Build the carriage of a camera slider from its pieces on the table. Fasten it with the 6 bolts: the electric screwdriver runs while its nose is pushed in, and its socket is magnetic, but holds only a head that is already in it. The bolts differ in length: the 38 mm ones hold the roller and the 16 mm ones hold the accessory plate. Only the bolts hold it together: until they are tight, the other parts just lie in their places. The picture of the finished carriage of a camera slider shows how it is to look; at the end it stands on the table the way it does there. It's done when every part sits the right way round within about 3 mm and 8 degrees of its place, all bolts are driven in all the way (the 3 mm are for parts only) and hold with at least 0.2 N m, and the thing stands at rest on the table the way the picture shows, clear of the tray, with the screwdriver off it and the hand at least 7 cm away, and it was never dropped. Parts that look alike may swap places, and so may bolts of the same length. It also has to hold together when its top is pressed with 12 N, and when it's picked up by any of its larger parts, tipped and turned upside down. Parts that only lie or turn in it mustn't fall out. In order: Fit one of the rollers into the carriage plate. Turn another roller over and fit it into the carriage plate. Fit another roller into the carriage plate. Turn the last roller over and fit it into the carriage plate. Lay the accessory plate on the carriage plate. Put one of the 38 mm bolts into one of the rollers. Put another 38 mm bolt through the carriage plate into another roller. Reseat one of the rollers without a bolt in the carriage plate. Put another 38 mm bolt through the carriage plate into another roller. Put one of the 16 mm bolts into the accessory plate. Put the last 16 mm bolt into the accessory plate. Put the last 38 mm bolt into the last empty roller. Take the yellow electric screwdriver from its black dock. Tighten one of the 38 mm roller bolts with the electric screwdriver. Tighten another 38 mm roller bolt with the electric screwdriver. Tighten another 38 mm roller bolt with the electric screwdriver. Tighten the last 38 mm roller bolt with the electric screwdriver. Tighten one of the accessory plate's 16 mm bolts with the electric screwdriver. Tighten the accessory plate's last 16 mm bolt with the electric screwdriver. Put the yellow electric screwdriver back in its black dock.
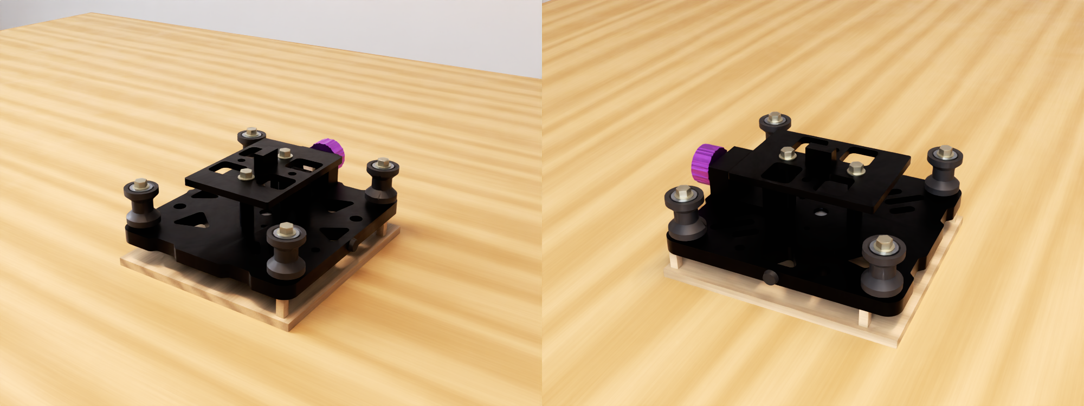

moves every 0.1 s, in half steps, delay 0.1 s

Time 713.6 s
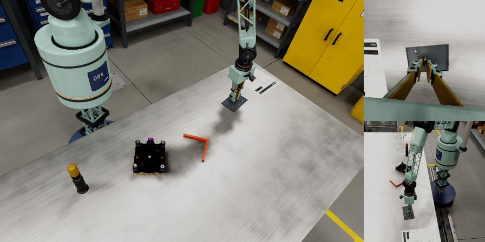C550 R603745509505600506418507443015e549554500

hold
hold
hold
hold
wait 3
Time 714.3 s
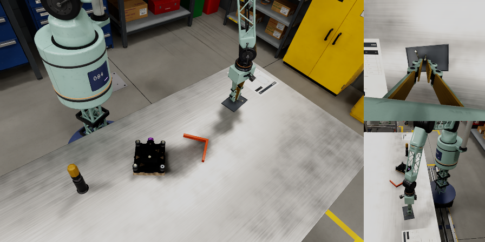C550 R603745509505600506418507443015e549554500

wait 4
R498502501
R500504500500500500485
hold
hold
hold
